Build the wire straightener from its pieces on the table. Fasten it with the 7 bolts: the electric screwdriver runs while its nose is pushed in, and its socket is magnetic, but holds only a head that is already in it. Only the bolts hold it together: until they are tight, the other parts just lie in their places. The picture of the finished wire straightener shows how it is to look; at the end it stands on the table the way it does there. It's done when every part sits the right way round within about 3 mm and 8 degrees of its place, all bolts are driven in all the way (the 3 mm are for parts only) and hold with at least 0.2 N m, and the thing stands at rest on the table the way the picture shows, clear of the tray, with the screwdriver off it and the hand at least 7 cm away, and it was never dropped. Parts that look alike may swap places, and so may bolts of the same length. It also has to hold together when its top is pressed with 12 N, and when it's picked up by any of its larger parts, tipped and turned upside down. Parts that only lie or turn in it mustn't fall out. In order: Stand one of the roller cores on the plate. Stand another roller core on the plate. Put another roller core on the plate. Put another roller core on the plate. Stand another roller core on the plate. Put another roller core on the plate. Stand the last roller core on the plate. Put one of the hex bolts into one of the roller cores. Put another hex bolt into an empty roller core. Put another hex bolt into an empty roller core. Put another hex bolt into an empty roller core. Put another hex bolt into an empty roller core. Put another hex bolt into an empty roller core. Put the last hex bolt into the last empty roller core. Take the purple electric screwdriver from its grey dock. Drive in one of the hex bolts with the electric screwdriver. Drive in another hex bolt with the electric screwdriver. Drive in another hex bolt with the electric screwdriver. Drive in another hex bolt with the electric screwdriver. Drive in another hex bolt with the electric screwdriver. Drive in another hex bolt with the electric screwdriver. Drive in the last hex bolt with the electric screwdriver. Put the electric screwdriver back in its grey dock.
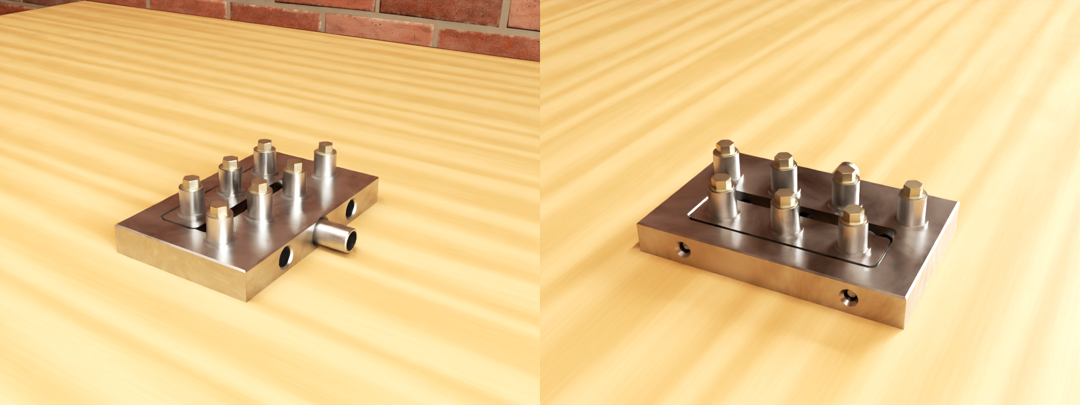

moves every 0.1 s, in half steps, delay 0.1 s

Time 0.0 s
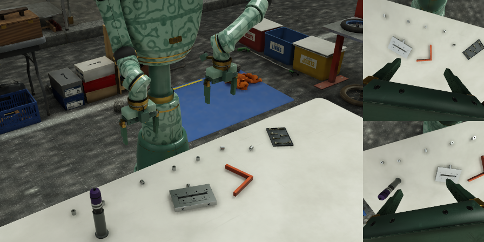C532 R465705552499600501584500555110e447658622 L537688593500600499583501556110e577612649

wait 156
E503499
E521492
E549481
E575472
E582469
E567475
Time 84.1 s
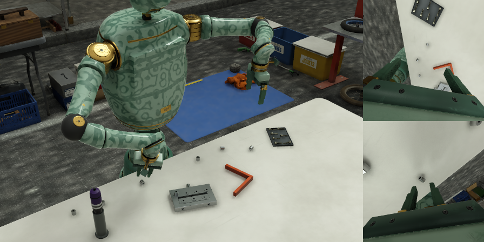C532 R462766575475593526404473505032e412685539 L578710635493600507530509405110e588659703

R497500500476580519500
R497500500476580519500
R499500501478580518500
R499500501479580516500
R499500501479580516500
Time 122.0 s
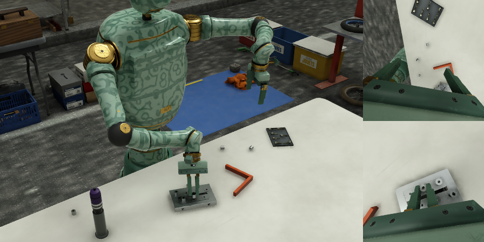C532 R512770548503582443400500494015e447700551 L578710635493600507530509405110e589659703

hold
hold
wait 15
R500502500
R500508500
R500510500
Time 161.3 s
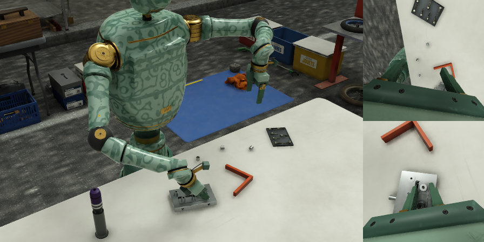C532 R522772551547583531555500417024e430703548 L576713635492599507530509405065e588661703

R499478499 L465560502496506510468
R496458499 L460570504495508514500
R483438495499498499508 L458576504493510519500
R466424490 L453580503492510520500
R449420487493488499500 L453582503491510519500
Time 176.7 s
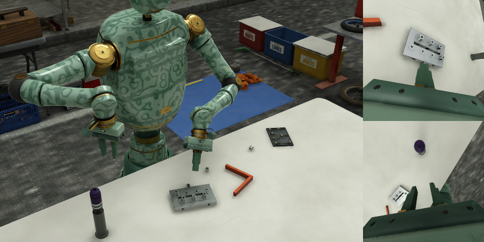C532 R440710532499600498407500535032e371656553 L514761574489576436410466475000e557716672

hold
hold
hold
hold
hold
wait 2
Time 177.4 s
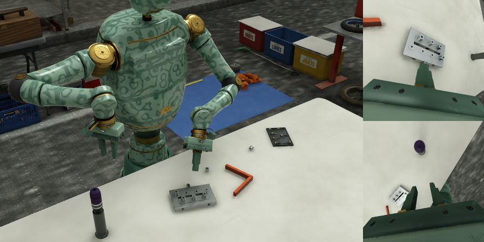C532 R440710532499600498407500535032e371656553 L514761574489576436410466475000e557716672

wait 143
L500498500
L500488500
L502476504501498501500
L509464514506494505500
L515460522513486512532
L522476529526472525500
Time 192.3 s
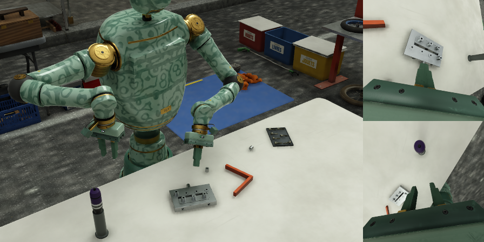C532 R440710532499600498407500535032e371656553 L516754577489579439413463468016e560713673

L525496535536460534500
L525508535541454536500
L523512530543452533500
L521514531545448528500
L519516532545448523500
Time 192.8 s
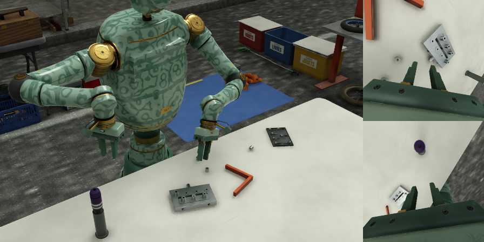C532 R440710532499600498407500535032e371656553 L523756586483592466450462422032e562711671

L519518532544448520500
L519520532544446517500
L519526532544448511500
L519532529540454507500
L515538522527468503500
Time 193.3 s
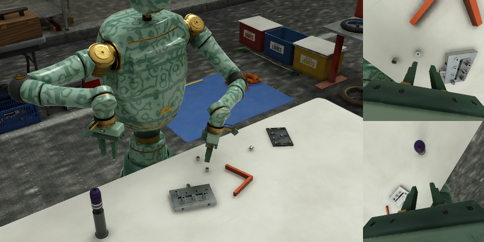C532 R440710532499600498407500535032e371656553 L529764595479598497502497400032e563708666

L510540512513484501500
L503532506506494500500
L500520503
hold
hold
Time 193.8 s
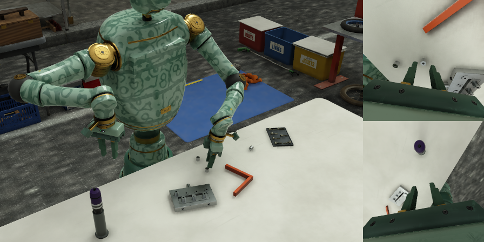C532 R440710532499600498407500535032e371656553 L530771596479598500507502400032e561710666

hold
hold
L500500500
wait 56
L500498500497502497500
L500498500494506492500
L499500501492514479500
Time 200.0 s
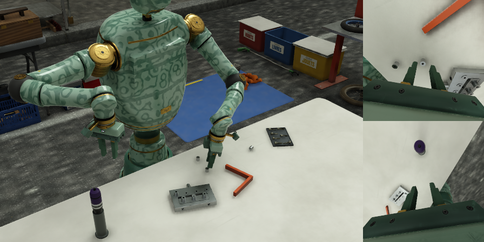C532 R440710532499600498407500535032e371656553 L530770596484599498503498400032e561710666

L499502501488522466500
L496502499485530455500
L494504500486534448500
L494506500488536442500
L494508500491536439500
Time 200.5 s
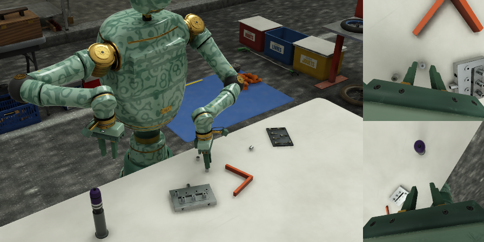C532 R440710532499600498407500535032e371656553 L529771596523596486474492404032e557711663

L494516500496528449500
L494530503499520463500
L496532504499512477500
L497520503
L499508501
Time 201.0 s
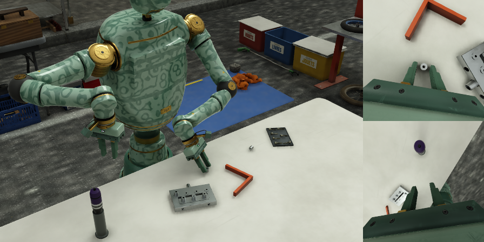C532 R440710532499600498406500535032e371656553 L527777596548585477457500410032e550715659

L500504500500500500468
hold
hold
L501498501
hold
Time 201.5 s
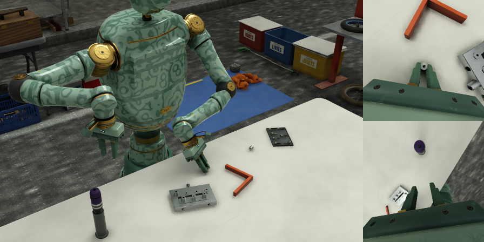C532 R440710532499600498407500535032e371656553 L527778596548585477457501410015e550715659

hold
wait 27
L500496500
L500488500
L499470499
L496452496
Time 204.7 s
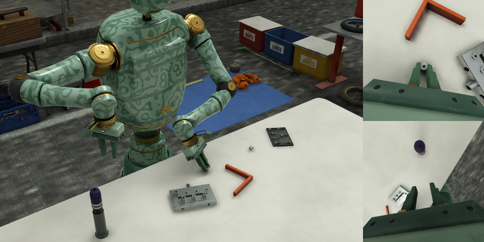C532 R440710532499600498407500535032e371656553 L527774596547585477456500410015e551714660

L487446474501510501500
L474450448503522503500
L464462433504536504500
L460476429503550506500
L463486432502558504500
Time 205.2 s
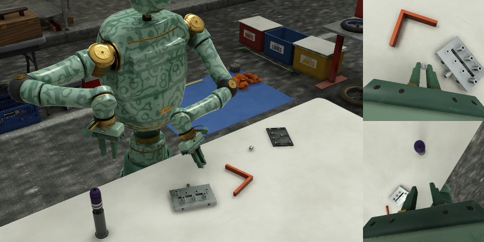C532 R440710532499600498407500535032e371656553 L519763580536587467430502428015e551708650

L466490434499562504500
L464494436496564502500
L464496439494562500500
L464504439492560500500
L463514437489556497500
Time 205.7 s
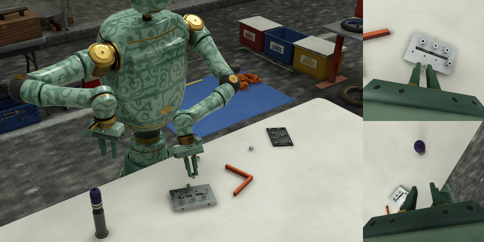C532 R440710532499600498407500535032e371656553 L510762564514586451404500473015e551699642

L472526451491538497500
L481536471494520500500
L490530488
L496518499
hold
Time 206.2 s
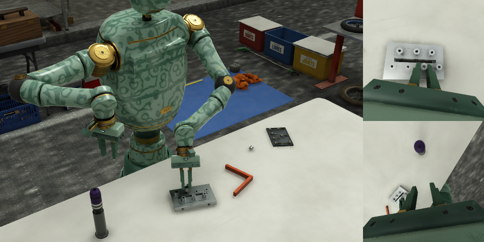C532 R440710532499600498406500535032e371656553 L505769556505584445400500492015e546700640

hold
L501500501
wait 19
L499500501
L499504501
L499508501
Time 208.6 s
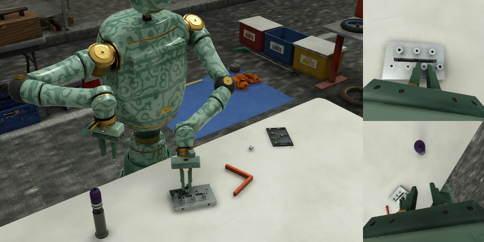C532 R440710532499600498407500535032e371656553 L505770556505584445400500492015e546700640

L499508501
L499506501
L500506500
L500506500
hold
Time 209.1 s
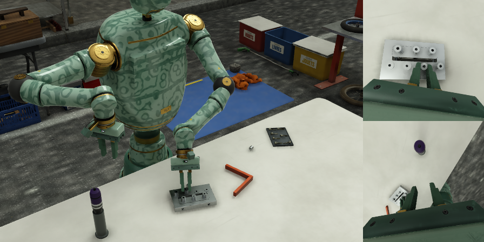C532 R440710532499600498407500535032e371656553 L505772556505584445400500492015e545701640

L499502501
L500500500
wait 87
L499500501500500500515
L499500501500500500509
hold
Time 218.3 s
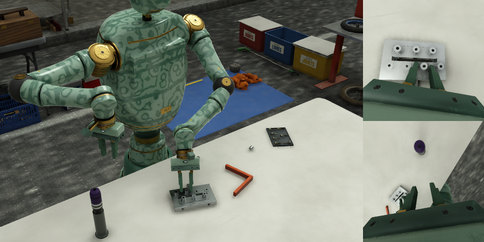C532 R440710532499600498407500535032e371656553 L504772556505584445400500492025e545701640

hold
L500496500
L500490500
L501478501
L502462504
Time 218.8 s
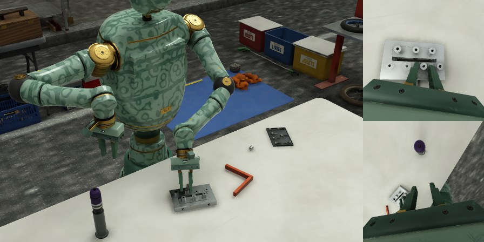C532 R440710532499600498407500535032e371656553 L504770556505584445400500492024e546700640

L505448515502494504508
L512444539503480514500
L516454559506462525500
L515476566508448535500
L513492568510438539500
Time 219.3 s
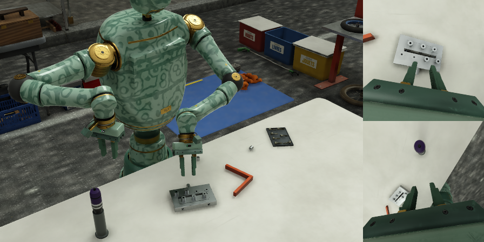C532 R440710532499600498407500535032e371656553 L508758568503586449407483466032e556700648

L512496566511434541500
L512498563511432541500
L512500558512430539500
L511502555514430538500
L513504556515430536500
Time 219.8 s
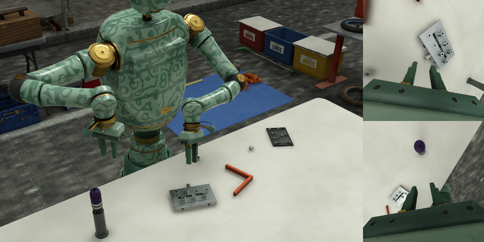C532 R440710532499600498407500536032e370656553 L512757585499591460458463417032e560708662

L513506556515428534500
L513506553515426534500
L513506551515428531500
L511508552516428529500
L510512553518426528500
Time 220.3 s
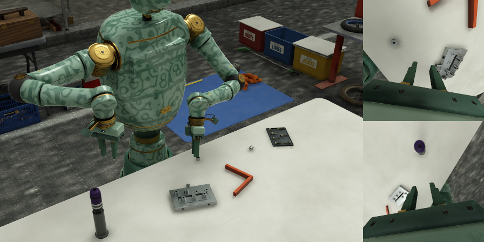C532 R440710532499600498407500535032e371656553 L516759600494595470532474409032e561714674

L510514553518426525500
L513516553518428522500
L513520553518432519500
L511524549515442517500
L508530538510460510500
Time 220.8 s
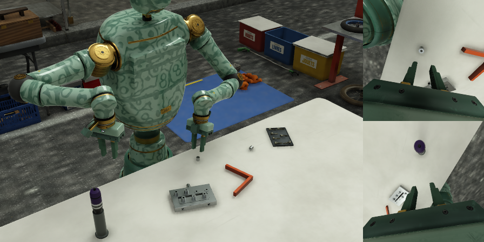C532 R440710532499600498407500535032e371656553 L519765616490598480587499451032e560717687

L504532525506478505500
L499528510
L500518500
hold
L500500500
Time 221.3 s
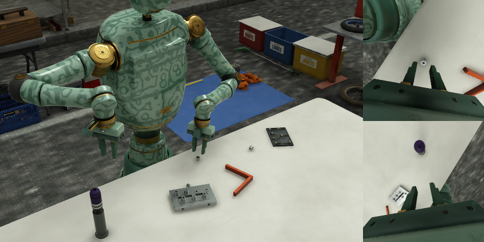C532 R440710532499600498407500535032e371656553 L519770618489598481590501456032e559719690

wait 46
L500500500501498499500
L500500500507494501500
L500500500516490501500
L500500500530482501500
L499502499542474499500
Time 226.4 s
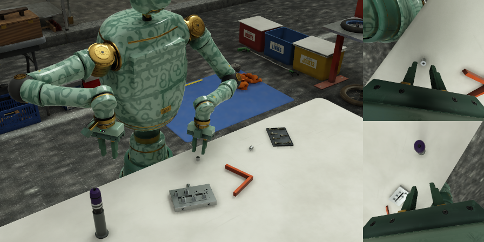C532 R440710532499600498407500535032e371656553 L519771618490599490592505462032e558718684

L499504499552468494500
L499504499558466491500
L498506496558466486500
L498512496555468483500
L498524496542474485500
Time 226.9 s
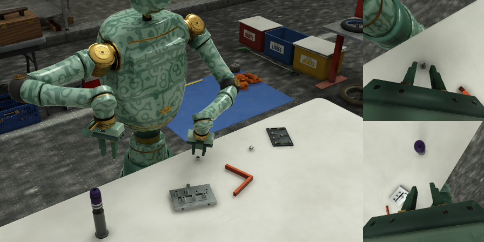C532 R440710532499600498407500535032e371656553 L518773617495591542600506500032e552712657

L497530497527484489500
L499522501
L500512503501498499500
hold
L500500500500500500468
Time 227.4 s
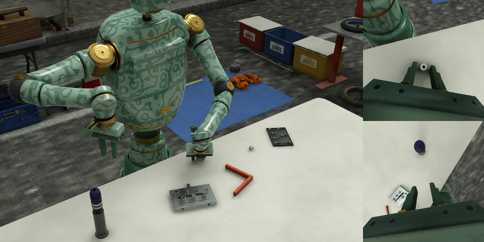C532 R440710532499600498406500535032e371656553 L518778617495585552600501508032e547711651

hold
hold
L500500500
hold
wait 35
L500494500
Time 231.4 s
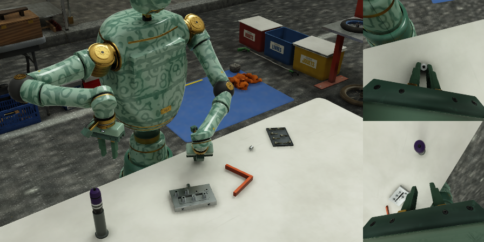C532 R440710532499600498407500535032e371656553 L518778616495585553600501508015e546711651

L499486499
L500466494
L502450486499498499500
L506448464494482495500e516472483
L508454442488464492500
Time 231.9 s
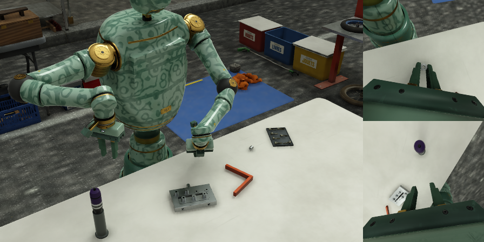C532 R440710532499600498407500535032e371656553 L519767610493587549598498518015e550706648

L508468433483448489500
L508482436481438488500
L508490442481434491500
L510492446483430492500
L507496449484428496500e509508517
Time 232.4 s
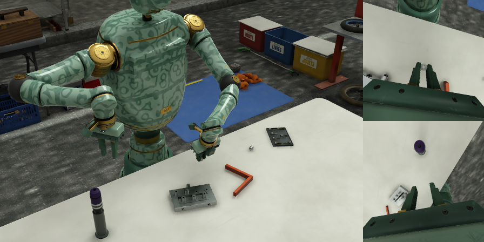C532 R440710532499600498407500535032e371656553 L521763593479594525570497572015e553702647

L504496449486428500500
L507498452489428503500
L507498452489428506500
L507500452490428510500
L504504452493430513500
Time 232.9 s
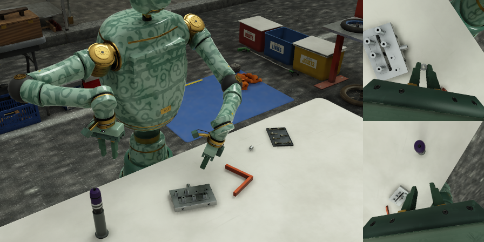C532 R440710532499600498407500535032e371656553 L522762581466594500515506599015e555705651

L506506450495430517500
L507506446496430521500
L508510445498432526500
L507514443499438524500
L504526455499458518500
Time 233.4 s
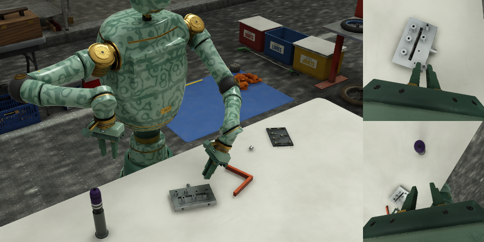C532 R440710532499600498407500535032e371656553 L524765564455585472449502586015e551708651

L503534470499478510500
L501526484
L500514497
L500506503
hold
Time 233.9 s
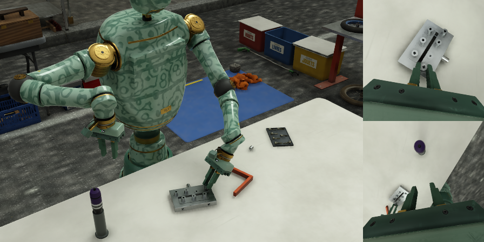C532 R440710532499600498407500535032e371656553 L524770561455584469444500583015e547709648

hold
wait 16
L500502500
L500508500
L501508501
L501506501
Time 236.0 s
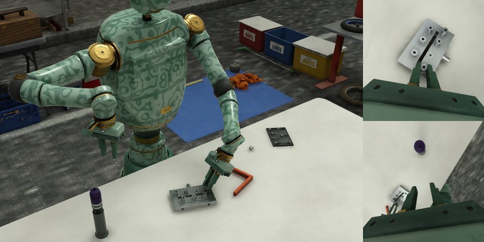C532 R440710532499600498407500535032e371656553 L524771561455584469444500583015e546709648

L500506500
L500506500
L500500500
hold
hold
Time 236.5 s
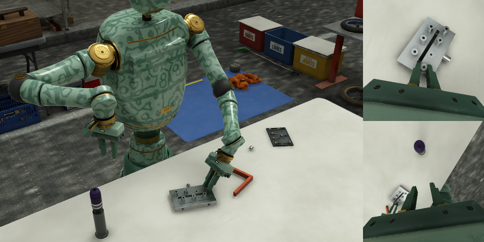C532 R440710532499600498407500535032e371656553 L524772561455584469444500583015e546709648

L500498503
hold
hold
L500500500
hold
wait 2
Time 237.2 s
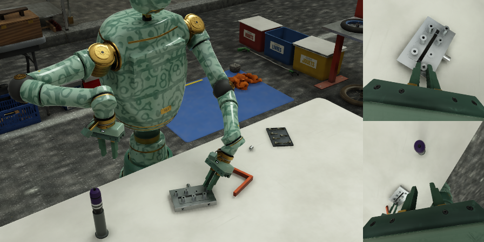C532 R440710532499600498407500535032e371656553 L524772561455584469444500583015e546709648

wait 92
L500500500500500500514
L500500500500500500509
hold
L499498501
L499496501
L500494500
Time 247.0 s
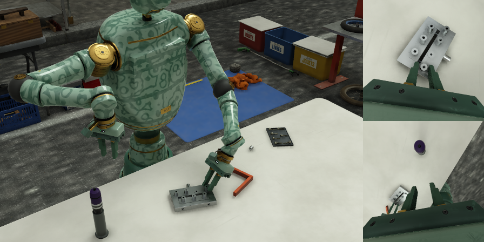C532 R440710532499600498407500535032e371656553 L524772561455584469444500583024e546709648

L500486500
L499474501
L499460504500500500508
L499440504
L499428501
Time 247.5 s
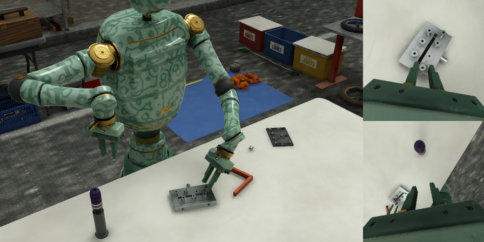C532 R440710532499600498407500535032e371656553 L524762561455584469444501583032e550708650

L500434500
L500448500
L501464499
L500480500
L500490500
